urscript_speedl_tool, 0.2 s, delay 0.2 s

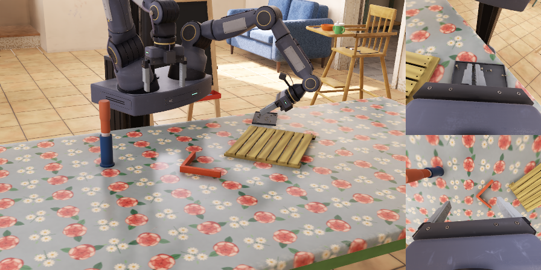R -109 423 1537, 0 100 0, 87 0 49, 110. L 260 647 1978, -79 59 15, 19 0 98, 6. Base. Camera 1446, 1 36 93, 100 -2 0

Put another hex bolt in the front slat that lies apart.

speedl(in_tool([0.000, 0.000, 0.000, 0.00, 0.00, 0.00]), a=5) # right
rq_move(0) # right
speedl(in_tool([-0.043, -0.139, -0.130, 0.17, -1.05, -0.20]), a=5) # left
rq_move(255) # left
set_base([0.000, 0.000, 0.00])
